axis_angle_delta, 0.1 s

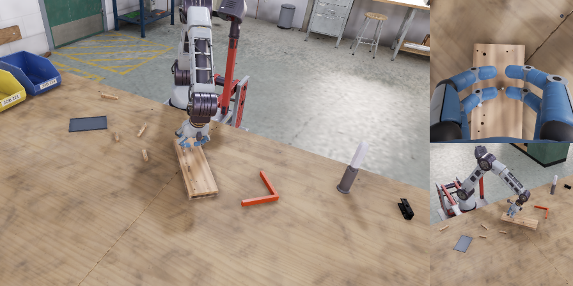R 704 232 52, -32 -31 -90, -69 72 0, 10, tips 18 -13 131, 18 13 131, -18 14 131, -18 -14 131. Base. Camera 1561 660 764, -75 -29 -59, -42 90 9

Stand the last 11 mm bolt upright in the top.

position: 0.4 -0.2 0.2; rotation: -0.16 0.13 0.98 15.9; gripper: 1.1; thumb: 0.0 0.0 0.0; index: 0.0 0.0 0.0; middle: 0.0 0.0 0.1; ring: 0.0 0.0 0.0
base: 0.0 0.0 0.0
